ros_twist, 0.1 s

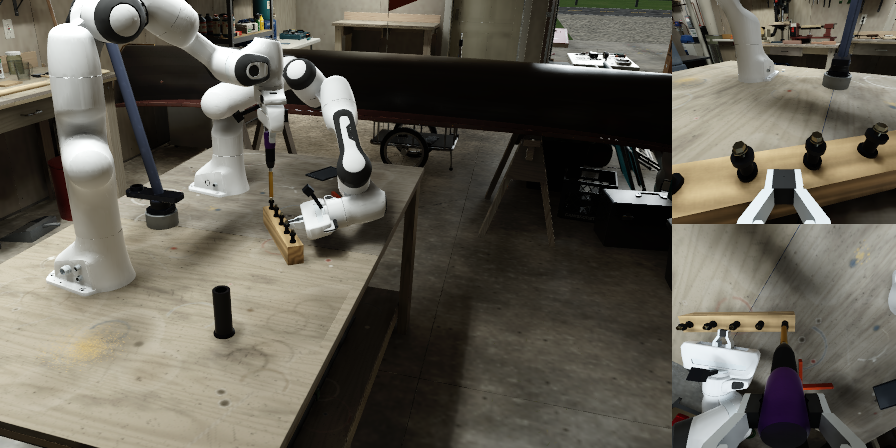R 337 104 1051, 0 -1 -100, -58 82 -1, 34. L 450 -15 829, -89 -42 -19, -43 90 0, 0. Camera 1007 -1458 1511, -26 88 -40, 96 29 2

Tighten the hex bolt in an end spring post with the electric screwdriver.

right_twist: {linear: {x: -0.009, y: 0.002, z: -0.008}, angular: {x: 0.00, y: 0.00, z: 0.00}}
right_gripper: {position: 0.025}
left_twist: {linear: {x: 0.000, y: 0.000, z: 0.000}, angular: {x: 0.00, y: 0.00, z: 0.00}}
left_gripper: {position: 0.000}
